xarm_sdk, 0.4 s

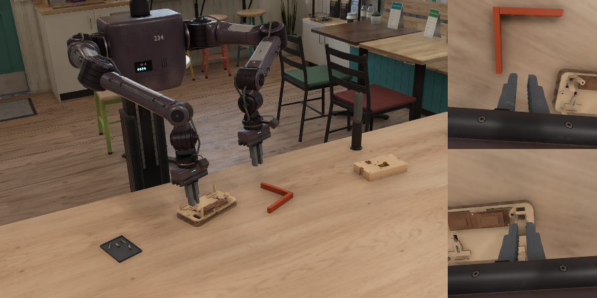R 586 -44 837, 11 3 -99, 35 -94 1, 10. L 535 212 889, 10 3 -99, 35 -94 0, 14. Base. Camera 1965 -524 1662, -84 36 -41, 42 91 -5
right.set_servo_cartesian([586.5, -43.6, 836.9, 179.5, -6.7, 20.3])
right.set_gripper_position(76)
left.set_servo_cartesian([535.1, 211.6, 889.2, 179.8, -6.0, 20.5])
left.set_gripper_position(107)
base.move(0.0, 0.0, 0.0)

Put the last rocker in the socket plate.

right.set_servo_cartesian([585.0, -42.6, 819.3, 179.4, -6.7, 20.4])
right.set_gripper_position(0)
left.set_servo_cartesian([534.9, 211.6, 889.0, 179.7, -6.0, 20.5])
